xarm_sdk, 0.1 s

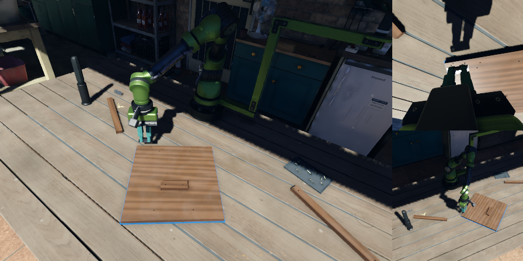R 375 -36 61, -1 0 -100, -62 78 0, 17. Camera 792 431 593, -67 -40 -62, -57 82 8
arm.set_servo_cartesian([375.1, -36.3, 60.7, 179.9, -0.3, -141.3])
arm.set_gripper_position(151)

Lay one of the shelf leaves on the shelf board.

arm.set_servo_cartesian([375.1, -36.3, 57.7, 180.0, -0.3, -141.3])
arm.set_gripper_position(94)
